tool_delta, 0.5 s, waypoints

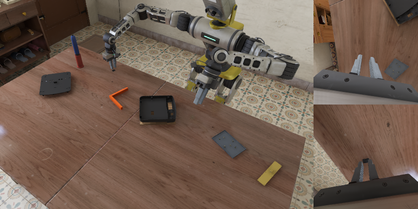R -287 949 1336, 0 100 0, -70 0 -72, 16. L 187 698 733, -33 87 -36, 63 49 60, 23. Base. Camera 1748, 1 70 71, 100 -1 0

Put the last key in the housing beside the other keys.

R489500511500500501494 L500500500 B500500500
